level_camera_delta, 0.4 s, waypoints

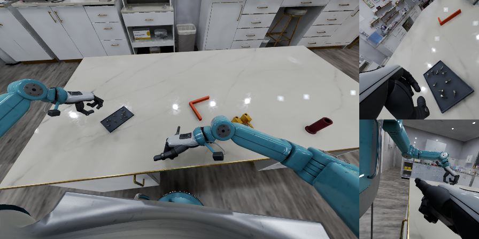R -38 446 123, -37 80 -47, -92 -25 30, 0, tips 66 95 79, 21 37 75, 4 36 73. L -407 456 367, 0 100 0, -59 0 -81, 5, tips 17 -32 106, 19 -61 108, 6 -43 74. Base. Camera 533, 0 82 57, 100 0 0

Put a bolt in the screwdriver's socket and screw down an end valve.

R512541470521484488500t498501500i501501490m501502491 L500500500500500500501t500500500i500500500m500500500 B500500500
